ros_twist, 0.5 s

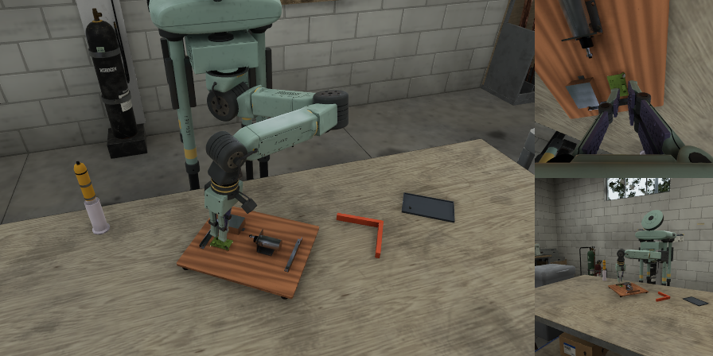R 649 -120 91, -10 -11 -99, 68 -74 1, 13. Base. Camera 1392 -207 779, -78 22 -58, 28 96 -1

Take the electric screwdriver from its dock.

twist: {linear: {x: -0.135, y: -0.155, z: 0.064}, angular: {x: 0.05, y: -0.08, z: -0.97}}
gripper: {position: 0.056}
cmd_vel: {linear: {x: 0.000, y: 0.000}, angular: {z: 0.000}}
